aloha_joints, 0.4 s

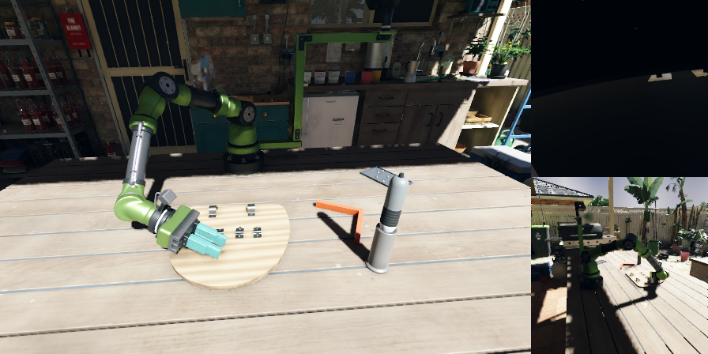R joints 47 64 25 82 24 80 22, 484 -55 31, 27 89 -38, -96 29 -1, 26. Camera 906 29 422, -88 5 -47, 7 100 -2
[0.817, 1.117, 0.436, 1.437, 0.419, 1.396, 0.384, 0.28]

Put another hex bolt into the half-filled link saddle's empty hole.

[0.817, 1.117, 0.436, 1.437, 0.419, 1.396, 0.384, 0.21]
